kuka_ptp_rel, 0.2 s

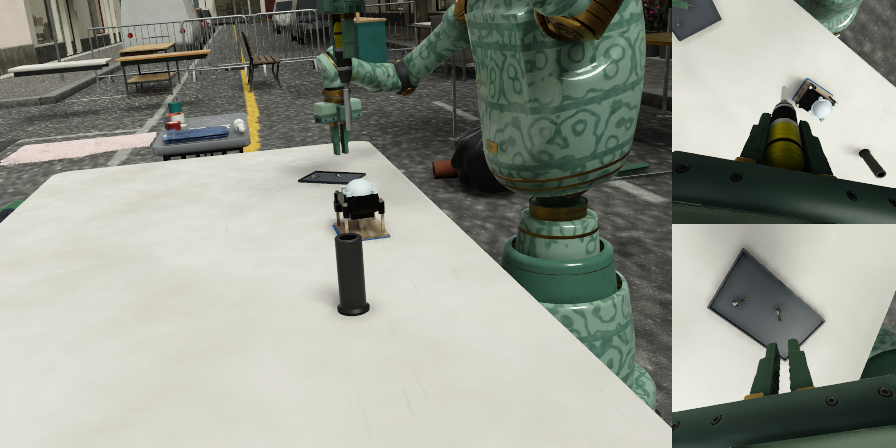R joints 43 48 -37 115 111 -135 -11, 440 -284 79, 0 0 -100, -96 -29 0, 12. L joints 135 11 -106 88 154 -100 121, 469 9 335, 2 1 -100, -32 95 0, 31. Torso joints 273. Base. Camera 720 1387 428, -14 -94 -31, -98 17 -8

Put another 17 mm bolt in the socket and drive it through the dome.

R: PTP_REL {A1 -1.73, A2 -0.61, A3 0.40, A4 -0.52, A5 -2.53, A6 1.10, A7 -1.39}
L: PTP_REL {A1 0.01, A2 -0.02, A3 0.00, A4 0.05, A5 -0.02, A6 0.03, A7 0.04}
L: GRIP(21.2)
